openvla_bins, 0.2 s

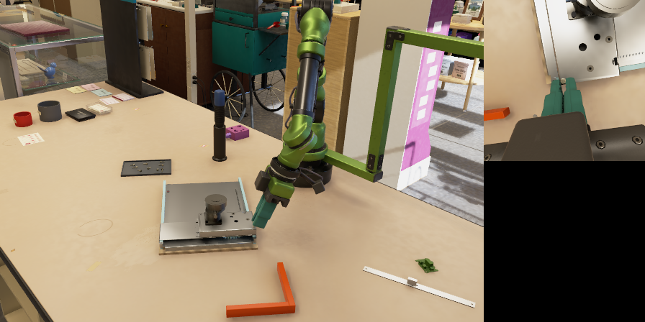R 41 137 1092, -38 85 36, -12 -44 89, 6. Camera 658, 2 -90 -44

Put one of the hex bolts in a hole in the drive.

128 130 129 128 128 128 0
